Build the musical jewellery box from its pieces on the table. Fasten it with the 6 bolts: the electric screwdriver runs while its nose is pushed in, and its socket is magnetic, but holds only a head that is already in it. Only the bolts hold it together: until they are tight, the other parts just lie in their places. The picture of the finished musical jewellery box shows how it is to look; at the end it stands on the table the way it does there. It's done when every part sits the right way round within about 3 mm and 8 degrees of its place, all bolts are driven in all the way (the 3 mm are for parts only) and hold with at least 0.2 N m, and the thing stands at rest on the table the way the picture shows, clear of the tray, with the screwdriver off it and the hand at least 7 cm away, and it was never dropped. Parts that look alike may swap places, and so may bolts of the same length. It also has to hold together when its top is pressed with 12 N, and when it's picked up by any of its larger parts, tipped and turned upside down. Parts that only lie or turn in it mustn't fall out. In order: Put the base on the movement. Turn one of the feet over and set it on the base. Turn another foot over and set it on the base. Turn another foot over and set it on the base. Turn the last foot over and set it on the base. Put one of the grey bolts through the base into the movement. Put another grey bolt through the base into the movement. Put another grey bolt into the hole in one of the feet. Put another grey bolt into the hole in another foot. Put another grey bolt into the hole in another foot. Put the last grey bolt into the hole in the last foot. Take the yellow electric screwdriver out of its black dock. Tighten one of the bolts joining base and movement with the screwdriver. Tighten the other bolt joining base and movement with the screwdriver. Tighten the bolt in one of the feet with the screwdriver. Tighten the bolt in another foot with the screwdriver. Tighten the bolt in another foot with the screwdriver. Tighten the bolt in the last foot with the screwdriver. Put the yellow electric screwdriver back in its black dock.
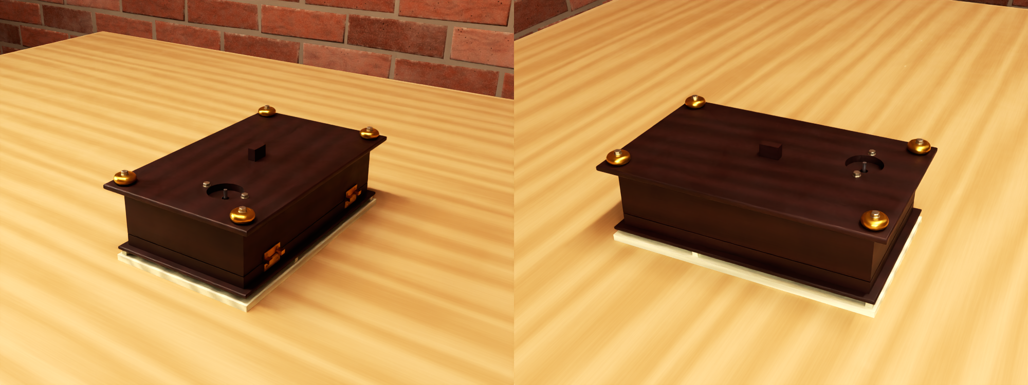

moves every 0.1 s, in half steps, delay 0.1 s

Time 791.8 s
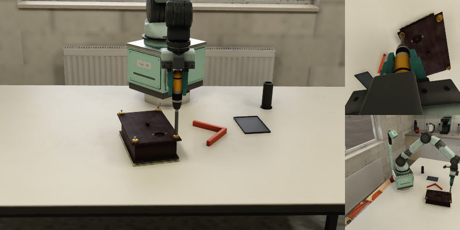C522 R506622594500600499400500497030e506519663

hold
R499510502
hold
hold
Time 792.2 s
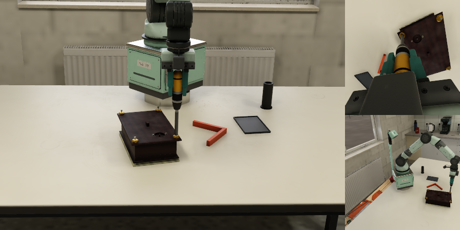C522 R505623594500600499400500497030e506520663

R500510500
hold
hold
R499510502
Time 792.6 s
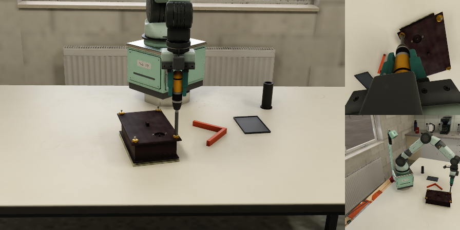C522 R506623594500600499400500497030e506520663

hold
hold
R500510500
hold
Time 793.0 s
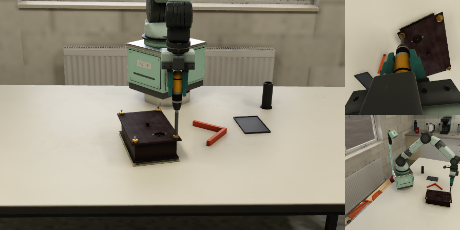C522 R505623594500600499400500497030e506520663

hold
R499510502
hold
hold
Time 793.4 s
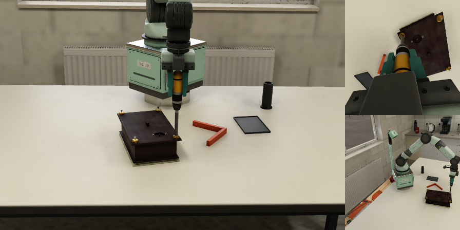C522 R505623594500600499400500497030e506520663

R500510500
hold
hold
hold
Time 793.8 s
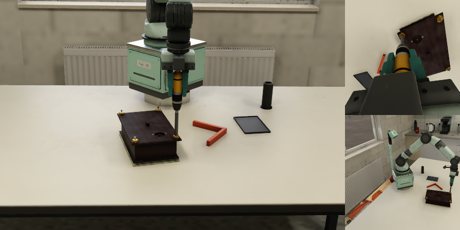C522 R505623594500600499400500496030e506520663

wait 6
R500508500
R499494502
R496476500
R479462492
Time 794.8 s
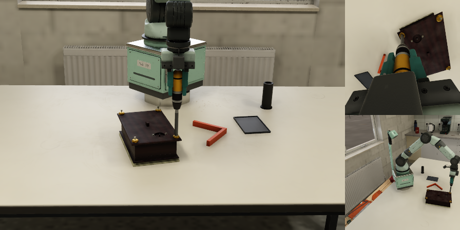C522 R505622594500600499400500497030e506519663

R456452481
R433462473
R418474468
R411480464
